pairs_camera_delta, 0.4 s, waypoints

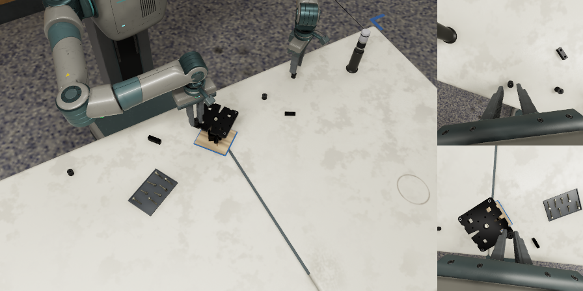R -76 -84 1494, -2 53 85, -90 37 -25, 19. L 297 -305 1736, -1 53 85, -53 72 -45, 36. Base. Camera 2128, 1 -53 -85

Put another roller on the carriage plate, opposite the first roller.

R: position x=+0 y=+1 z=+2 rotation rx=+0.0 ry=-0.1 rz=+0.0 grip=-11 | L: position x=+0 y=+22 z=+34 rotation rx=-0.1 ry=+0.0 rz=+0.0 | base forward=+0 left=+0 turn_left=+0.0
